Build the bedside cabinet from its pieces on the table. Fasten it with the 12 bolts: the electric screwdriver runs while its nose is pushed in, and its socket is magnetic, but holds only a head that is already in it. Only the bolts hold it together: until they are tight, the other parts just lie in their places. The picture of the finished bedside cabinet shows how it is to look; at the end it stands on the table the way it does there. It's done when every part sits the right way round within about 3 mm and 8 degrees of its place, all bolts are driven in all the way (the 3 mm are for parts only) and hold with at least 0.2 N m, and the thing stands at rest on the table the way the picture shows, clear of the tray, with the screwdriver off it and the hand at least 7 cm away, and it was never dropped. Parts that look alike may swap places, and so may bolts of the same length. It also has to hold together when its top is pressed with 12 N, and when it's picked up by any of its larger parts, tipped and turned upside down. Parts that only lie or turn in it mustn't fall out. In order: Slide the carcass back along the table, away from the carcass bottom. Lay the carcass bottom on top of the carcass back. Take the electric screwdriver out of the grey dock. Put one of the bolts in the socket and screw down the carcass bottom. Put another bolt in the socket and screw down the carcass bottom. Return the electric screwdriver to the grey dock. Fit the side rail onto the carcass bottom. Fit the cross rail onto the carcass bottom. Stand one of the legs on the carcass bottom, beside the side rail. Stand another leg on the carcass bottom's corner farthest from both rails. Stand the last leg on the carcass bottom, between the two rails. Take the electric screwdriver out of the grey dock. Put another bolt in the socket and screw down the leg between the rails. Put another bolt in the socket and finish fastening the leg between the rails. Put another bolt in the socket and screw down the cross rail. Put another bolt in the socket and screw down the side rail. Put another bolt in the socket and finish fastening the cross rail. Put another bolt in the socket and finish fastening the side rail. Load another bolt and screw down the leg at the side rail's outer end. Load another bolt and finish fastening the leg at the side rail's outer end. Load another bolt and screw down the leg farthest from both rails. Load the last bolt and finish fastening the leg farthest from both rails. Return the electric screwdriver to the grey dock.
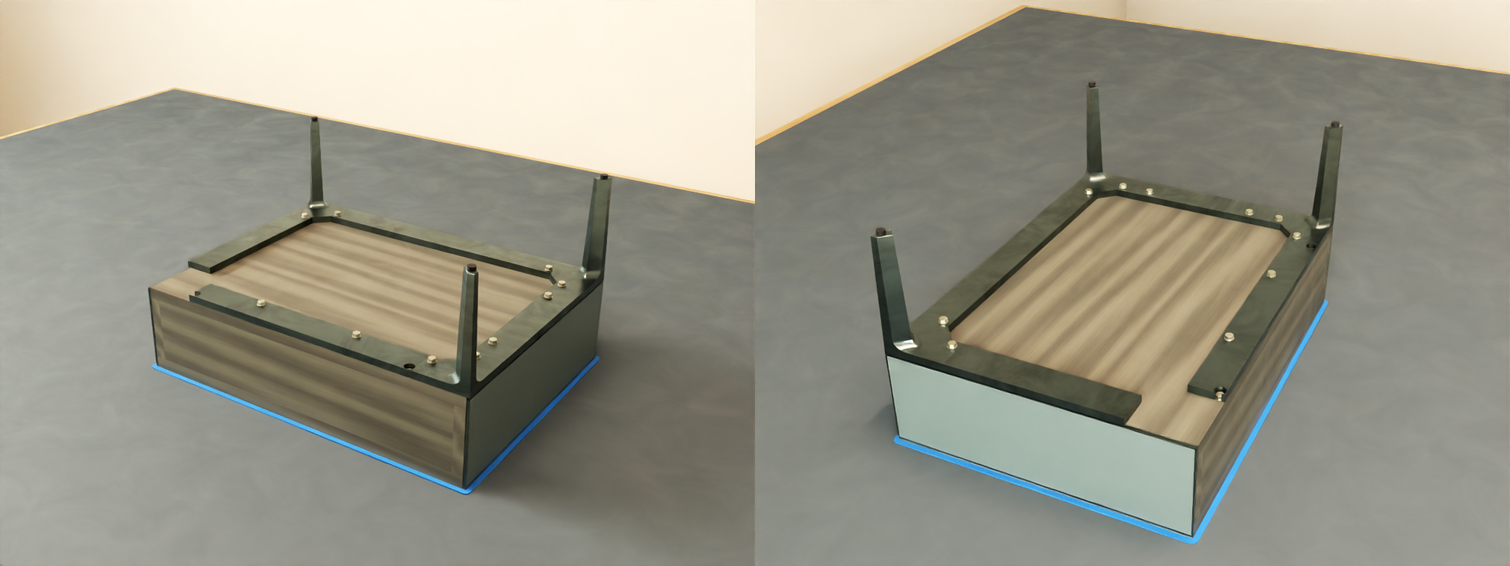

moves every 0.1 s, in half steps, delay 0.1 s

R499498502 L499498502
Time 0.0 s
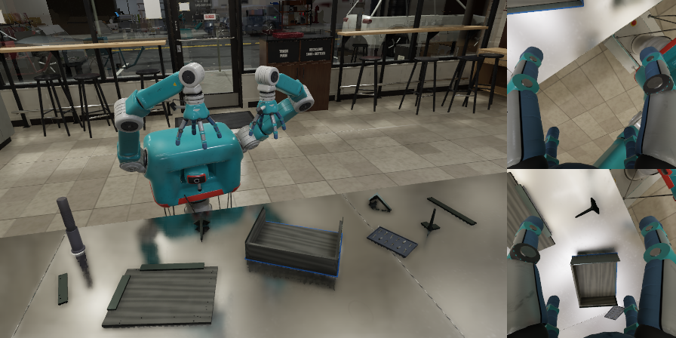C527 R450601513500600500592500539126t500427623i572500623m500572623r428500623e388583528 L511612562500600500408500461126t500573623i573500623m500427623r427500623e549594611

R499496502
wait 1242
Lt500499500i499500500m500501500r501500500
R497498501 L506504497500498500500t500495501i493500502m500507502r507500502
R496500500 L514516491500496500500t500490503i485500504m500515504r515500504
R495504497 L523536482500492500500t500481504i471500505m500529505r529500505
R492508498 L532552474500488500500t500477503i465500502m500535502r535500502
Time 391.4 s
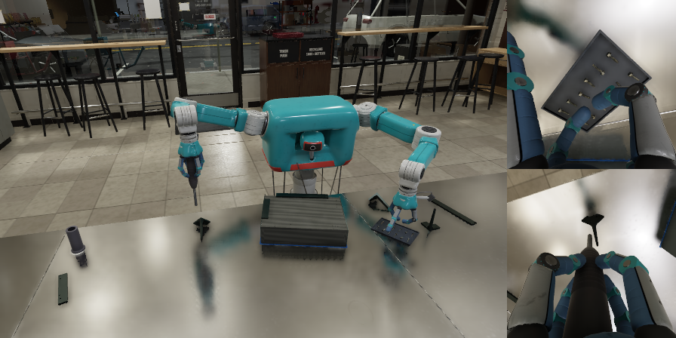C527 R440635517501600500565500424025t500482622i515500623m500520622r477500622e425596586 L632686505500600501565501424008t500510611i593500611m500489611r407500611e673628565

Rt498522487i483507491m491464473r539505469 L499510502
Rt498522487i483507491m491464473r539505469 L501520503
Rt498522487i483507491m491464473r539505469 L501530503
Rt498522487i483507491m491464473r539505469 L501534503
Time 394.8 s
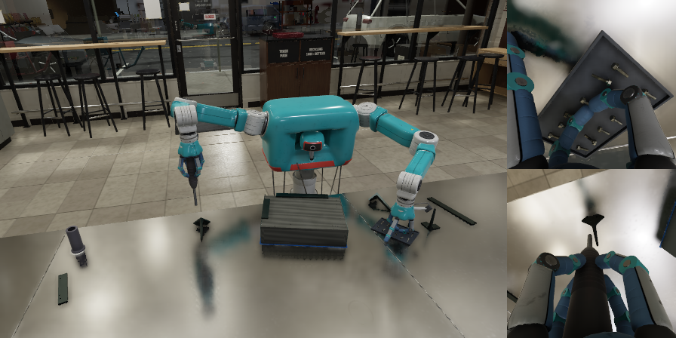C527 R440635517501600500565500424025t500482622i515500623m500520622r477500622e425596586 L632697505500600500564501423000t500505611i593500612m500494611r407500611e671634565

Rt498522487i483507491m491464474r539505469 Lt500498498i501500499m500505497r499500499
Rt498522487i483507491m491464474r539505469 L501502503i499500501r501500501
Rt498522486i483507490m491464473r539505468 L501498503t500497498i498500501r503500503
Rt498522486i483507490m491464473r539505468 L501492503t500496498i498500501m500505497r505500504
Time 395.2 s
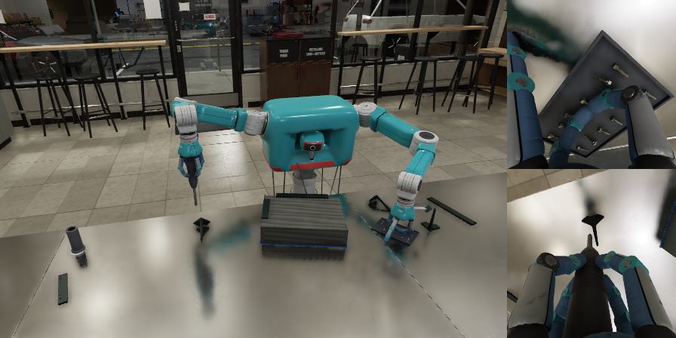C527 R440635517501600500565500424025t500482622i515500623m500520622r477500622e425596586 L632697505500600501564501423000t500506610i591500613m500494610r407500611e671634565

Rt498522487i483507491m491464474r539505469 L503486504t500496497i497500502m500506496r505500504
Rt498522487i483507491m491464474r539505469 L501480503t500495497i494500504m500507495r505500504
Rt498522487i483507491m491464474r539505469 L498476504r505500503
Rt498522487i483507491m491464474r539505469 L499474502i494500504
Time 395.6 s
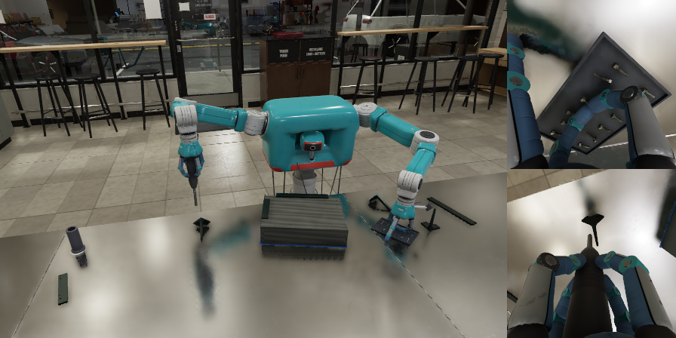C527 R440635517501600500565500424025t500482622i515500623m500520622r477500622e425596586 L633695505500600501564501424000t500505611i587500616m500494611r412500615e672632565

Rt498522487i483507491m491464474r539505469 L499472502i494500503
Rt498522487i483507491m491464474r539505469 L501478503i495500503r505500503
Rt498522487i483507491m491464474r539505469 Li496500502r506500503
Rt498522487i483507491m491464474r539505469 L500494500i496500502r506500503
